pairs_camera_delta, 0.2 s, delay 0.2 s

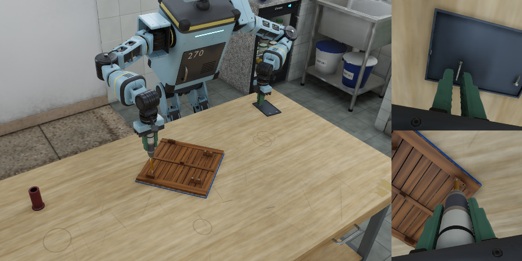R -182 60 1569, -1 83 56, -82 31 -48, 31. L 361 -156 2194, -3 82 57, 45 52 -73, 12. Base. Camera 1143, 3 -82 -57

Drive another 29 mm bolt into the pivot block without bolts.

R: position x=+0 y=+7 z=+5 rotation rx=+0.1 ry=-0.2 rz=+0.1 grip=-30 | L: position x=+0 y=+0 z=+0 | base forward=+0 left=+0 turn_left=+0.0
